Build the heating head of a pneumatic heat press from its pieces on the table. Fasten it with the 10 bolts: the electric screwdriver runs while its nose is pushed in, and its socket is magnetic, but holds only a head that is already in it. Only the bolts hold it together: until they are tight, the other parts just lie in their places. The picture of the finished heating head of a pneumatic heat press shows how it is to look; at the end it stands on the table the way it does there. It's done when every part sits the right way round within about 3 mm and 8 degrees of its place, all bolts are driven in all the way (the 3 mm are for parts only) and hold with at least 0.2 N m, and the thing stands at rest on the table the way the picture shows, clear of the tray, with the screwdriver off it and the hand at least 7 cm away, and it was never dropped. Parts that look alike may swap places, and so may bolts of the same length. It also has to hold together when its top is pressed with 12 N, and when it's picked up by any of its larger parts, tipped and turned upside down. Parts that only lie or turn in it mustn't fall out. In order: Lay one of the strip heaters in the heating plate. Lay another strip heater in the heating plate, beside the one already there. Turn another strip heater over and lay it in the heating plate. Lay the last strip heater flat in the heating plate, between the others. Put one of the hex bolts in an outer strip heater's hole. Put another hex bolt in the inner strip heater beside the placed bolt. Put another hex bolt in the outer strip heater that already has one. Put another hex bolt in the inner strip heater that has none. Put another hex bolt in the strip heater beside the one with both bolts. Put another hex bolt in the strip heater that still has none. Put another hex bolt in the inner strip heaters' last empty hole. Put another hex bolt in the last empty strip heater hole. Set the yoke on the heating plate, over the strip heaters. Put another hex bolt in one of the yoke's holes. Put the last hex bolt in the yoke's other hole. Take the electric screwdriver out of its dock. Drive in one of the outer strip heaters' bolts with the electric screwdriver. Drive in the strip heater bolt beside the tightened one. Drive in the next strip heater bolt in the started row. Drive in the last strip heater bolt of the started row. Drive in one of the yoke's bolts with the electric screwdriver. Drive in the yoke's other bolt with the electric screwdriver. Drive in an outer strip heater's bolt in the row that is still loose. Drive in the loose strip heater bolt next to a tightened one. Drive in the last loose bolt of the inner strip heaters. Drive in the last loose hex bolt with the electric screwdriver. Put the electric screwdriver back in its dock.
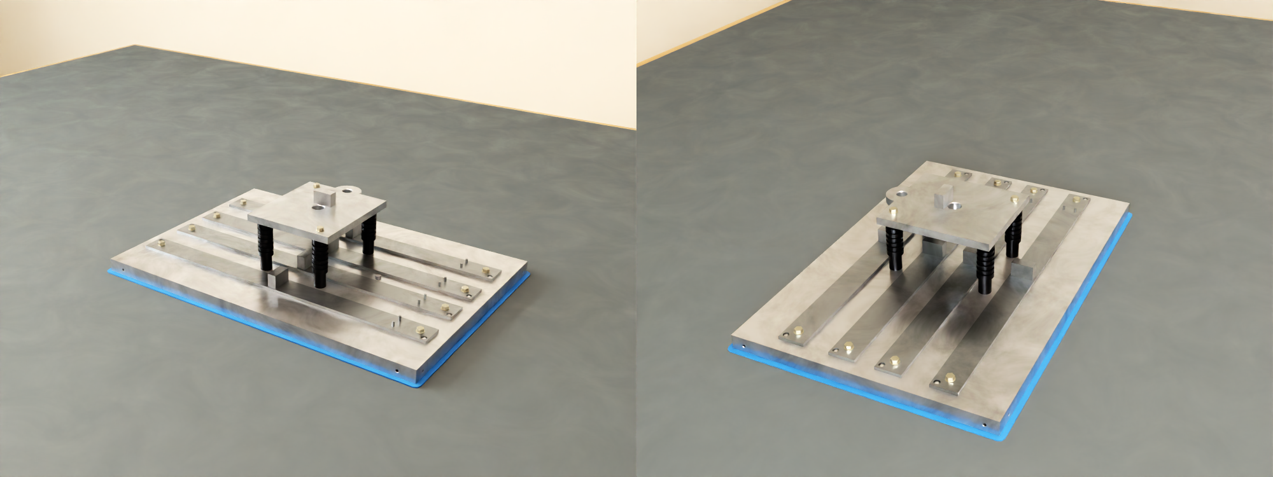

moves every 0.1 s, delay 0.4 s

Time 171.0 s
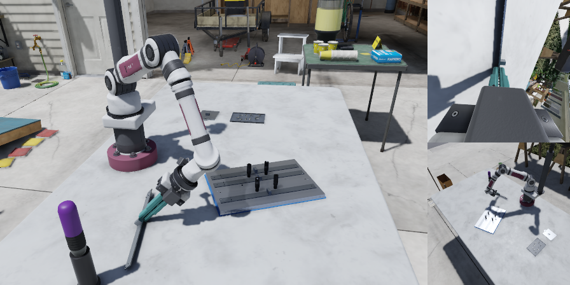C528 R449643424429571497429429500002

hold
hold
hold
hold
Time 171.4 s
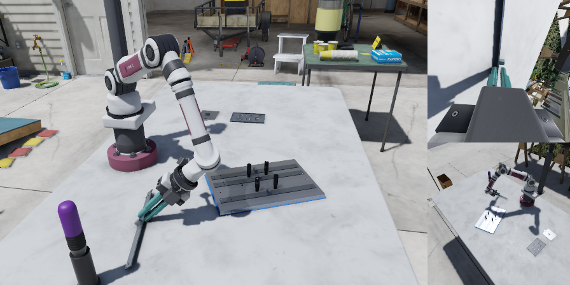C528 R449643424429570497430429500007

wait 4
R501500500
R503500500
R506501500
R507500500
R508496500
R507491500
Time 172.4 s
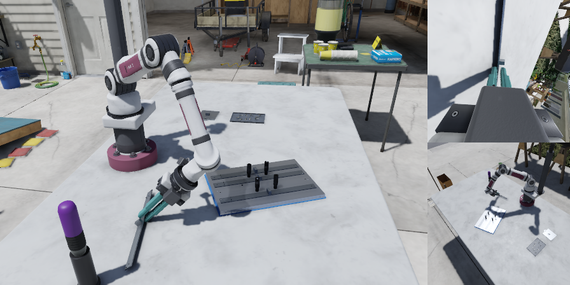C528 R450643424429571497429429500007

R505488500
R503489500
R502493500
hold
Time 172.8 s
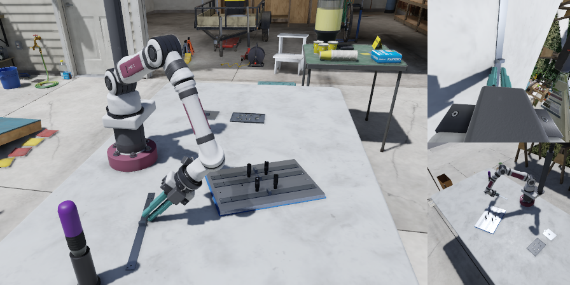C528 R452642424429570497429429499007

hold
hold
hold
hold
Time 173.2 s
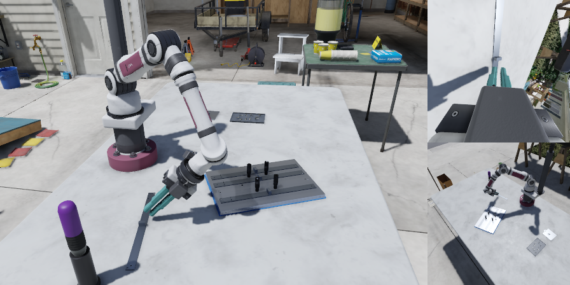C528 R454638424429571497429429499007

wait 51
R500499500500500500503
R499497499498503498500
R499495499495506496512
R498492498491511494500
R498491498488515491507
R498490497485520488500
R498491497484524486500
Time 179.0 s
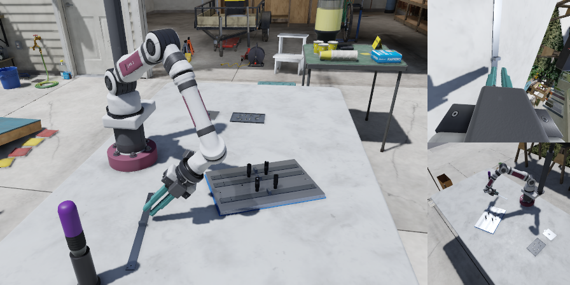C528 R453638424431572498428431503017

R497493496484527486500
R497495496485528486500
R497497496487528486500
R497499496488528486504
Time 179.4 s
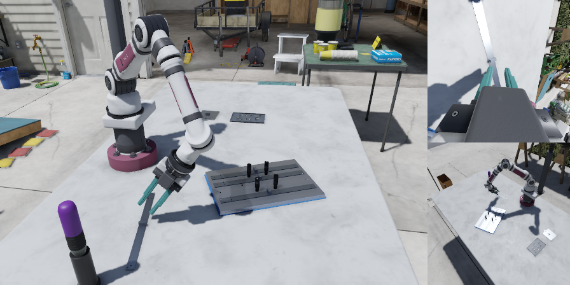C528 R452634424442581499423445533026

R498500496489528486500
R498502496490529486500
R497504497492530485500
R496505497493529486500
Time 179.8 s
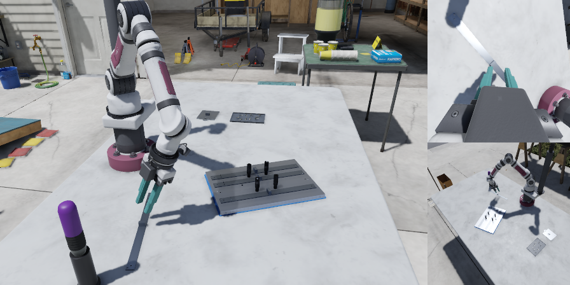C528 R450632423458591501433468567026

R496506496495527487500
R497508496497523489503
R498508497498516492500
R499506498498510495500
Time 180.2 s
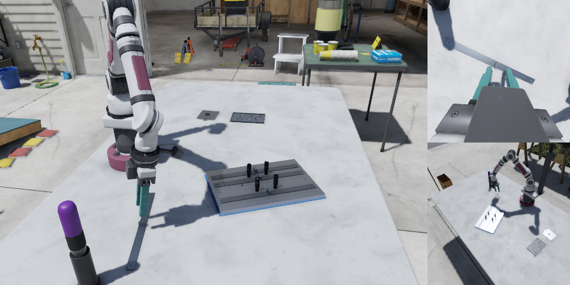C528 R448634423481598502469493595030

R499503499499505498494
R500500500500502499500
hold
hold
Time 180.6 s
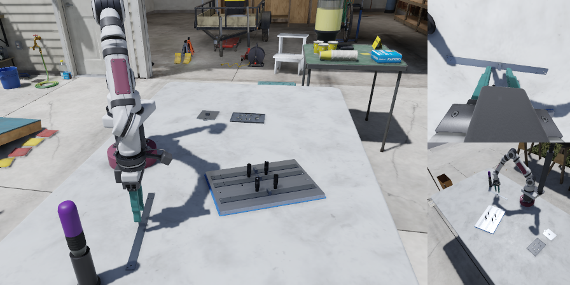C528 R447637422496600501497499600033

hold
hold
hold
hold
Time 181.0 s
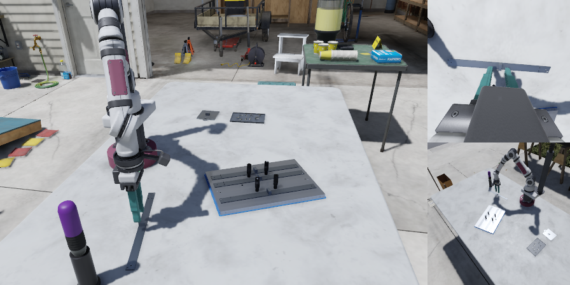C528 R447637422497600500501500600027

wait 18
R500501500500500500503
R500503501
R501505501500500500495
R502508501
R502510501499499500500
R502511501
R501511501
R500509500
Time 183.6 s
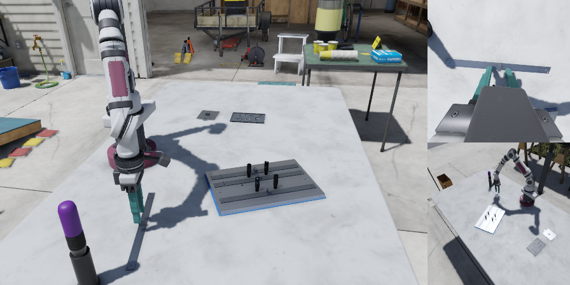C528 R447638422497600501501499600030

R500507500
R500504500
R500503500
hold
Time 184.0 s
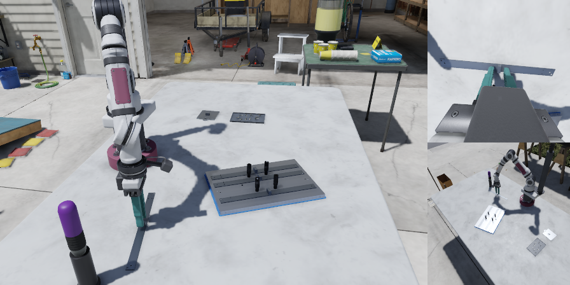C528 R448643423497600500500500600022

hold
R500500500500500500477
hold
hold
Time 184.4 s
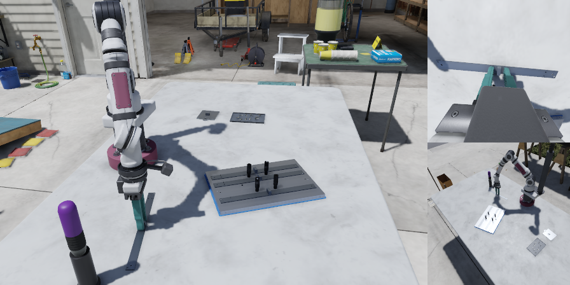C528 R448645423497600500500500600022

hold
hold
hold
hold
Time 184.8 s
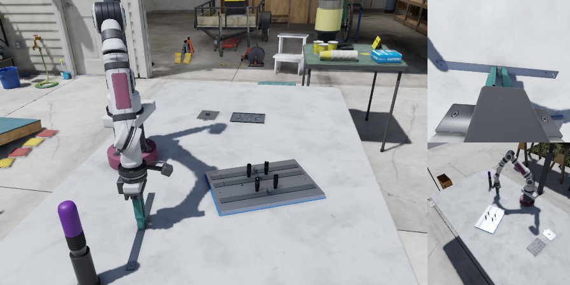C528 R448646423497600500500500600011

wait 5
R501498500
R500495500
R502490500500499500500
R507484499500495500500
R516481499500490500500
R526479500500484500500
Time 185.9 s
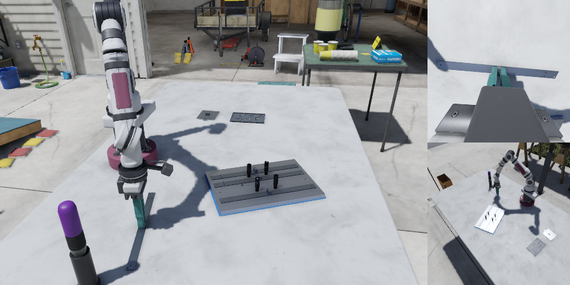C528 R448645423497600500500500600007

R535480502501479500500
R543481504501475500500
R548483506500473499500
R550483509500472499500
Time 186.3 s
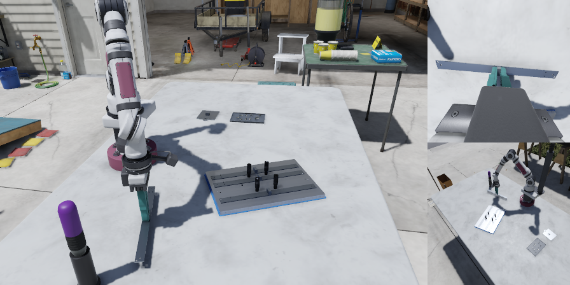C528 R451640423497600499492501600007

R551484512501471499500
R550486514501472499500
R548489516501472499500
R548490519501472499500
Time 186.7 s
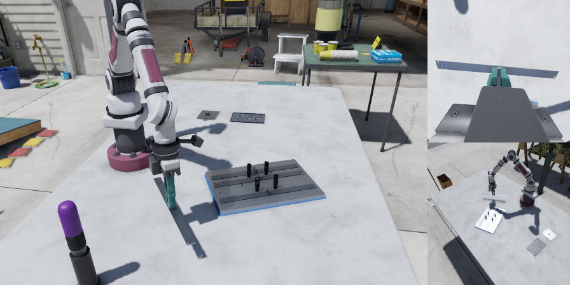C528 R470631424496600498455500589007

R548491521500472499500
R547493523500473499500
R546495525501473499500
R544498528501473499500
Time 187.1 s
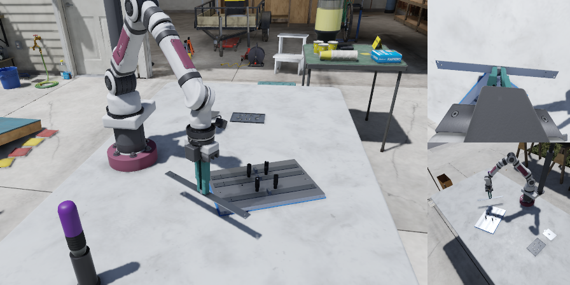C528 R488625428497600498426499567007

R541499531501474499500
R540500533501474499500
R538501532501475499500
R532504530500478499500
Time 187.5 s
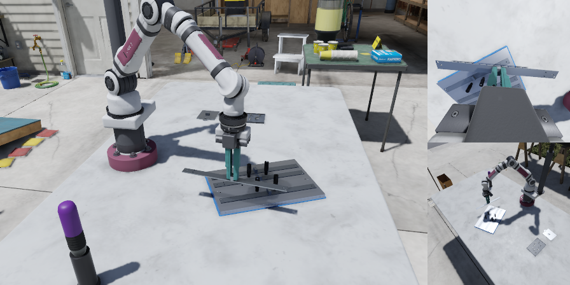C528 R508622437498600497406499533007

R524507526500483499500
R516509518501489499500
R510509510501493499500
R505507504
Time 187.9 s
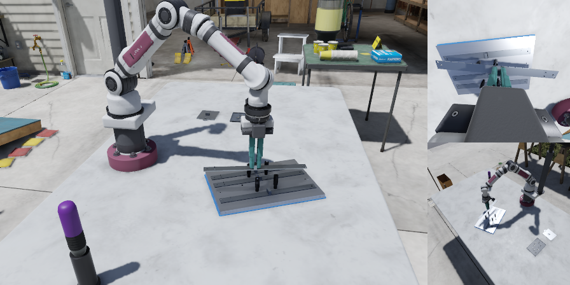C528 R527622451499600497400499492007

R501504501
R500502500
hold
hold
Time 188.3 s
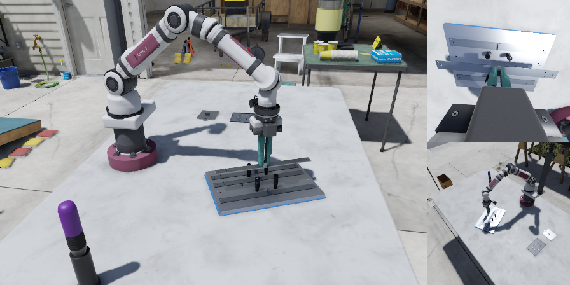C528 R533626457501600497403500477007

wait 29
R500501500
R500504500
R500508500
R500510500
R500512500
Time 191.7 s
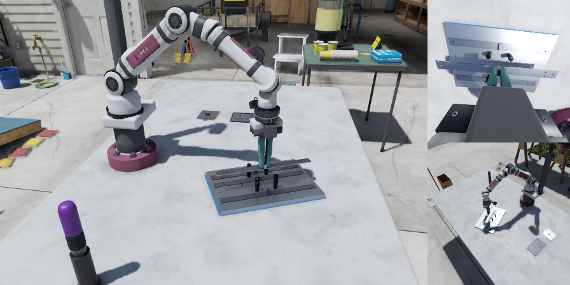C528 R533627458501600497403500477007

R500513500
R500514500
R500515499
R500514498
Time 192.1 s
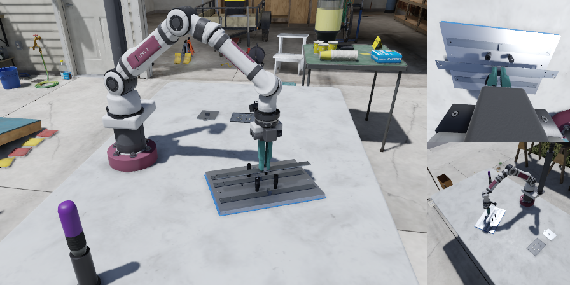C528 R533630457501600497403500477007

R500512497
R500509498
R500506499
R500504499
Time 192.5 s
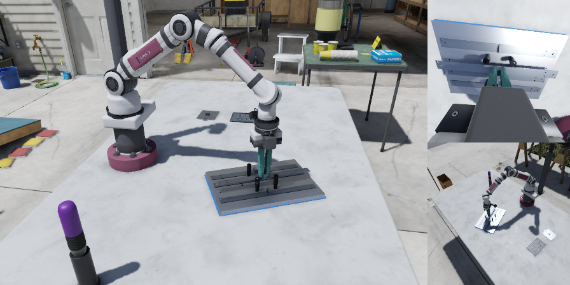C528 R534636457501600497403500477007

R500503499
R500502500
R500502500
hold
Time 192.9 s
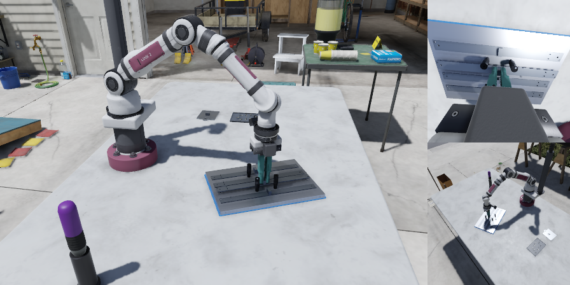C528 R533640457501600497403500477007

R500501500
hold
R500501500
R500501500
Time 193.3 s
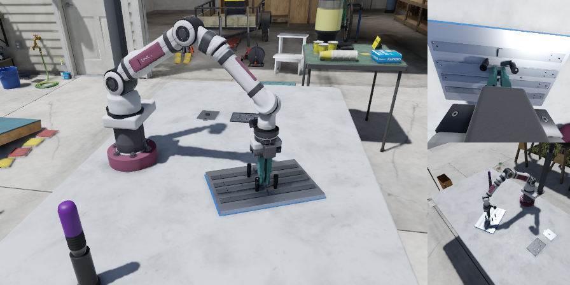C528 R534641456501600497403500477007

R500502500
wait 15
R500502500
hold
hold
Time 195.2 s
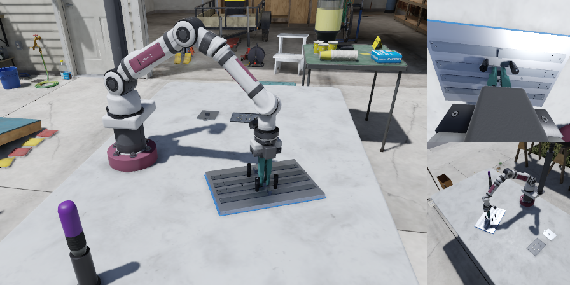C528 R534642456501600497403500477007

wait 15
R500500500
R500499500
hold
R500500500
hold
R499500500
R499501500
hold
R500501499
hold
R500502500
hold
hold
hold
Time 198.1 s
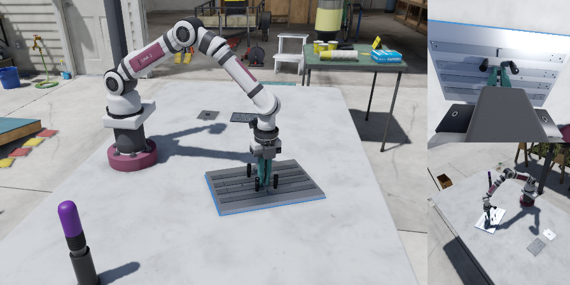C528 R534642456501600497403500477007

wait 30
R500502500500500500514
R500502500500500500508
hold
hold
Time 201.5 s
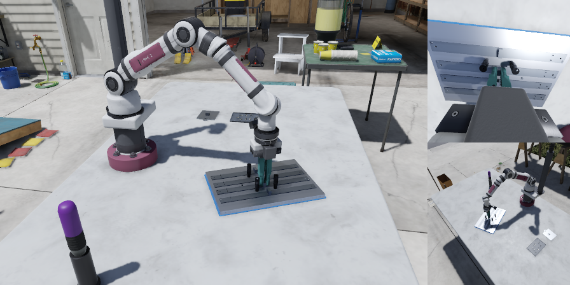C528 R534642456501600497403500477007

hold
hold
hold
hold
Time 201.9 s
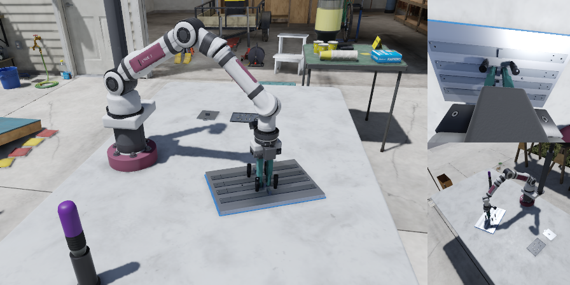C528 R534643456501600497403500477015

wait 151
R500498499
R499494499
R499487500
R500481501
R503475504500499500500
R507472510500497500503
R512474518499493500500
R516479527499488500500
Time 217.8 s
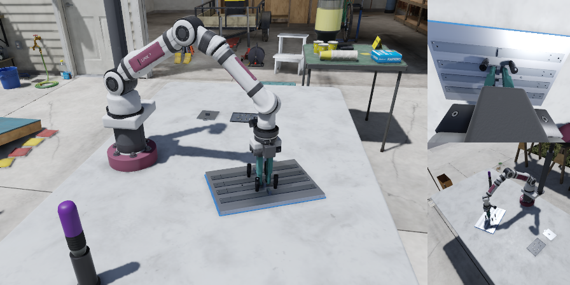C528 R533641456501600497403500477015

R520485536499485500496
R524491543500483499500
R523497548500482499500
R521499550500481499500
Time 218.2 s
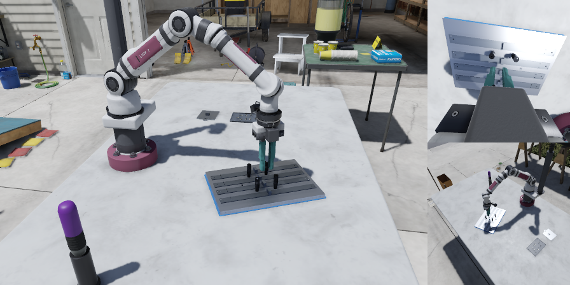C528 R536629460501600496404500473018

R519500552500481498500
R517502553500481498500
R514504554500481498500
R510505553500482499500
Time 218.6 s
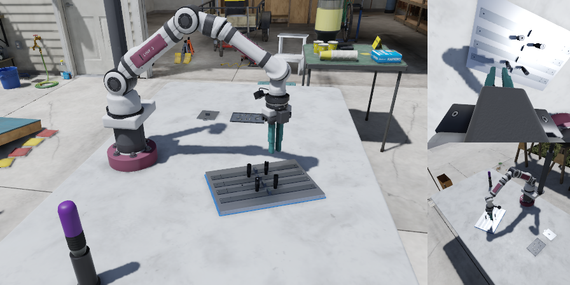C528 R546625477503600495413500451014

R508506553500482499500
R507507554500482498500
R504506554500482498500
R502504554500482499500
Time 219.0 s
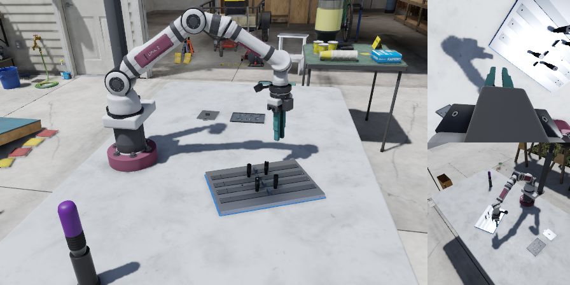C528 R552625497506600495428501431014

R500505553500482499500
R497507554501482498500
R494509554501482498500
R492510553500483499500
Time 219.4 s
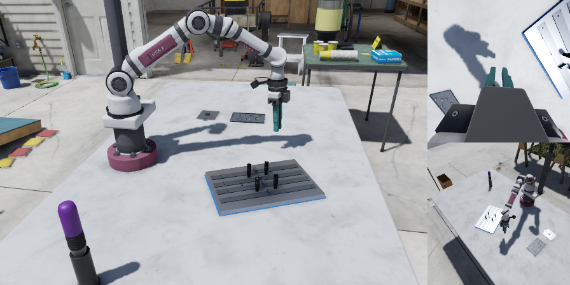C528 R556627519508600495448501415014

R490509553500483499500
R488508554501483499500
R486508554501483498500
R484508551500483498500
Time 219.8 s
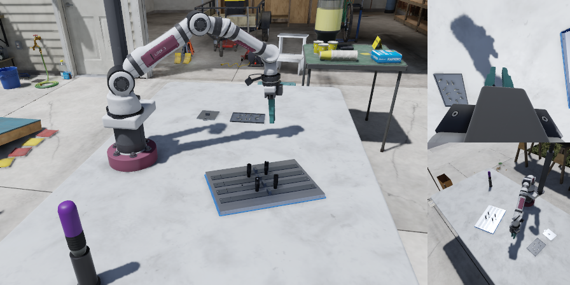C528 R555630545512599497475500403014

R485508545500485499500
R487509538501487499500
R490512527501491499500
R494513516501495500500
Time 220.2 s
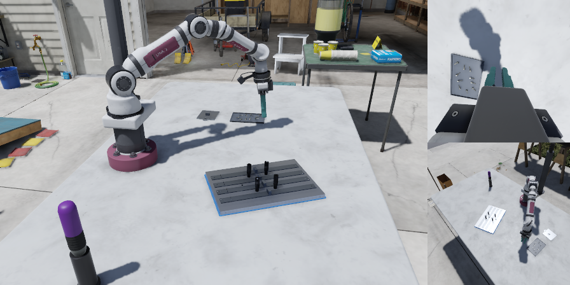C528 R550633568513599500499500400014

R497512508501498500500
R500509503
R501506500
hold
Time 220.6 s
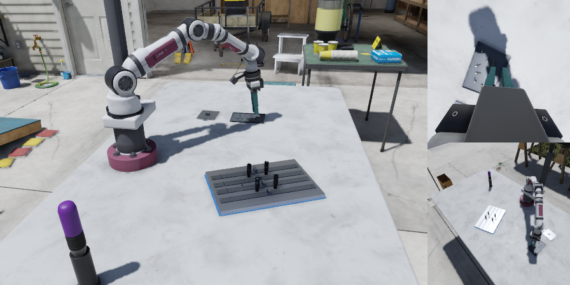C528 R545637584515599502518499402014

hold
hold
hold
hold
